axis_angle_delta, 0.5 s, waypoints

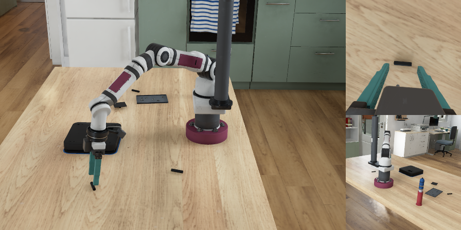R 400 399 41, 12 5 -99, 35 -94 -1, 60. Camera 144 1802 893, 0 -91 -41, -100 0 1

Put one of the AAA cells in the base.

position: 0.3 0.2 -2.2; rotation: 0.00 0.00 1.00 0.5
